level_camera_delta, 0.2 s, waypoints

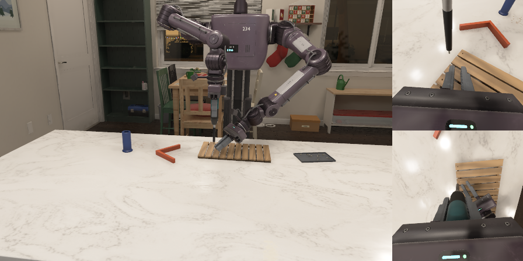R 77 307 1223, 0 100 0, 16 0 99, 33. L 96 467 1252, -76 59 -28, -35 0 94, 12. Base. Camera 1273, 0 30 95, 100 0 0

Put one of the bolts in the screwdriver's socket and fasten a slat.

R476511507500500500467 L496511503502499494500 B500500500
